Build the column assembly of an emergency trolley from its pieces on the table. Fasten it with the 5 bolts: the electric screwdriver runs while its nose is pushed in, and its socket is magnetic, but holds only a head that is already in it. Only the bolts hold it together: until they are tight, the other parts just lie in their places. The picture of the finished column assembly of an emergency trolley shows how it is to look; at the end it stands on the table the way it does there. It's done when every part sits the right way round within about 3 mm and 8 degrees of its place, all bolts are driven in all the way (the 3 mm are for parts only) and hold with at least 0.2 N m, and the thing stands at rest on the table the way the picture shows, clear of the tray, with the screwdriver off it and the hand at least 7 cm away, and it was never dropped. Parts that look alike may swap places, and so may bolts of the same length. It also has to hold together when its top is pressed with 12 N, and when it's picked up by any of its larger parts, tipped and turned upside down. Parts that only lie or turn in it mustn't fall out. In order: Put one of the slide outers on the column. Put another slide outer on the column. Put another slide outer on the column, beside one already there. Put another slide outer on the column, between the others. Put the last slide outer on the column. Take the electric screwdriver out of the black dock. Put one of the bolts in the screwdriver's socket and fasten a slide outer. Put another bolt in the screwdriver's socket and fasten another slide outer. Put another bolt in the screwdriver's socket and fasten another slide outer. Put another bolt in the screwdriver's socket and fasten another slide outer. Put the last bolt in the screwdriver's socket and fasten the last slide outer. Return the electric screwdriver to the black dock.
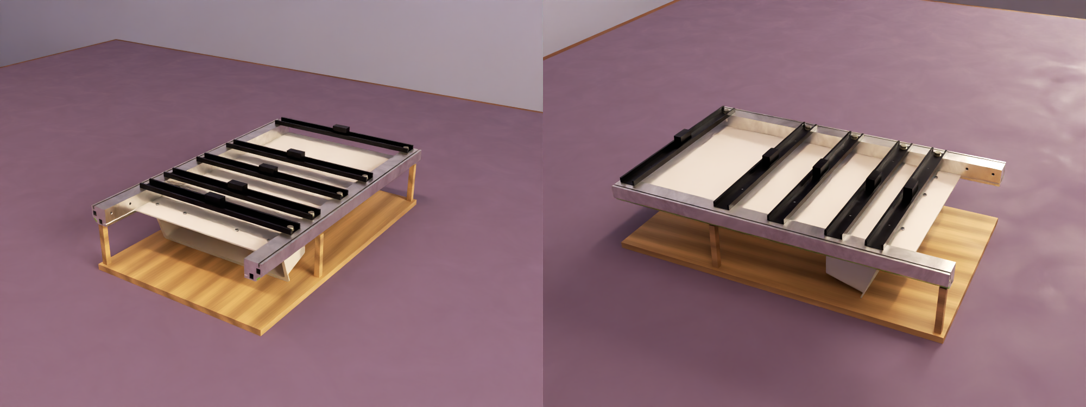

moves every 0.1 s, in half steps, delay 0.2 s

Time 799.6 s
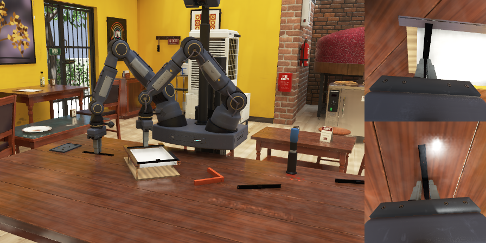C512 R393638685501600500470500404018e421507699 L457621660499600500531500405007e511504662

hold
hold
hold
hold
hold
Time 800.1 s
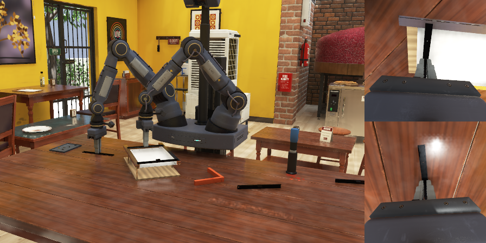C512 R393638685501600499471500404006e420507699 L457621660499600500532500405007e511504662

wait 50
L502500499500500500514
L502500499500500500507
hold
L503500501
hold
hold
hold
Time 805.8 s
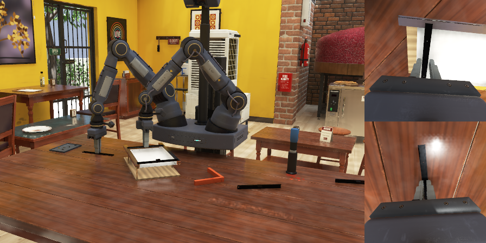C512 R393638685501600499470500404006e420507699 L457621660499600500532500405015e511505662

R502492499
R502486499 L502494499
R503472501 L502486499
R504458500 L502476499
R508442498501496502500 L508466498
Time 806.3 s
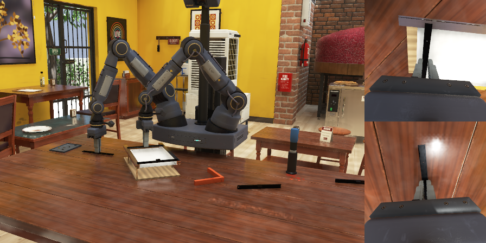C512 R393637684501600499470499404006e421506699 L457621660499600500532500405014e511504662

R515430493500494500500 L515458495500496500500
R526424490502490499500 L531462490500490500500
R535422486502486499500 L545468483500484500512
R549434477500482500500 L562482473500478500500
R564450472500480500500 L579494461500472500500
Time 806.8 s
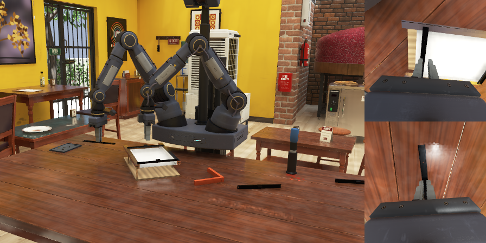C512 R397619683500600500477500403006e434493708 L461611658499600500537501407014e520497662

R575466467500478500500 L587500455500468500500
R582480462500478500500 L588498452500466500500
R587492459500480500500 L588502452500466500500
R592500457500480500500 L589506450500466500500
R598502454499478498500 L595508447500464500500
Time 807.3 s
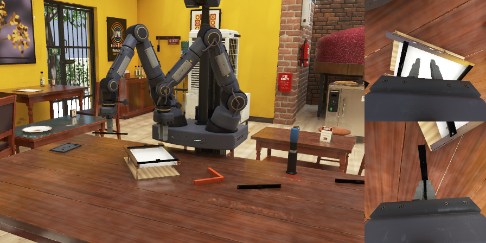C512 R413609675500600500494500400006e443488713 L481610648498600500559501419026e532492659

R597498453499478498500 L597506448500464500500
R596496455500478500500 L596506451499466498500
R594498456500478500500 L593508452499466498500
R590502460499480498500 L593506452500466500500
R581504465499482498500 L596500451500466500500
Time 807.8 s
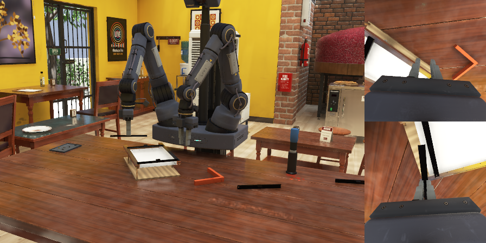C512 R441609661500600500517500401006e453487705 L508612633499600500584501445026e548488654

R562512473499484498500 L592500451500466500500
R547520483499488498500 L588504452499466498500
R530526488 L590506456499466498500
R515530493500498500500 L591508460499466498500
R505528496 L594508461500464500500
